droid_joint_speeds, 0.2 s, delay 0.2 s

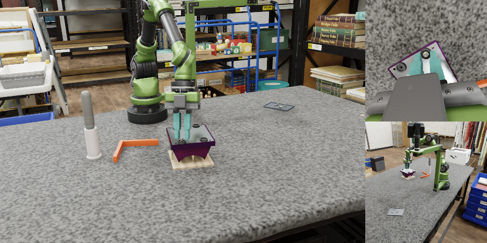R joints -6 28 -4 99 -22 46 28, 486 -8 103, 24 -14 -96, -51 -86 0, 18. Camera 1345 -289 467, -89 29 -34, 33 94 -4

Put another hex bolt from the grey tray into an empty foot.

[-0.01, -0.10, 0.00, -0.04, -0.03, 0.17, -0.07, 0.64]
